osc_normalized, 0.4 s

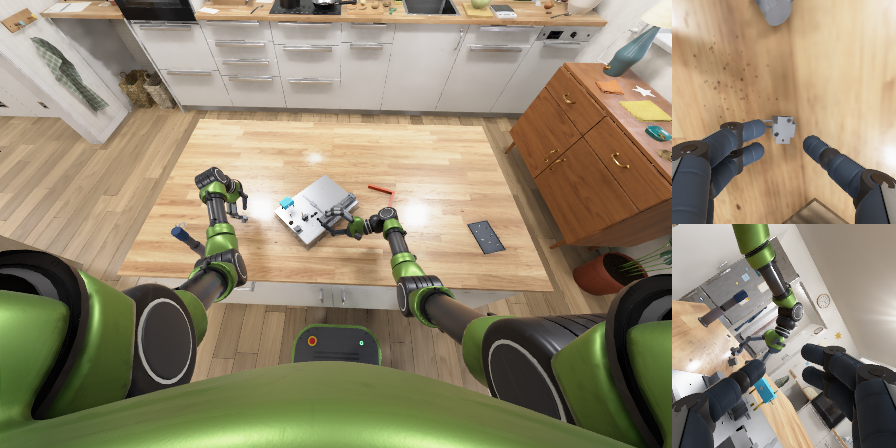R 535 53 151, 8 95 30, 46 -30 83, 32, tips 0 -25 145, 12 24 147, -12 23 147. L 615 433 62, -17 3 -98, 96 -21 -18, 34, tips 0 26 145, 12 -25 146, -12 -25 146. Base. Camera 101 4 876, 50 2 -87, 4 -100 0

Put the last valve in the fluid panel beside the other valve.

[0.000, 0.000, 0.000, 0.000, 0.000, 0.000, 0.50, 0.000, 0.000, 0.000, 0.000, 0.000, 0.000, 0.000, 0.000, 0.000, -0.011, 0.005, -0.058, 0.000, 0.000, 0.000, 0.46, 0.000, 0.000, 0.000, 0.000, 0.000, 0.000, 0.000, 0.000, 0.000, 0.000, 0.000, 0.000]
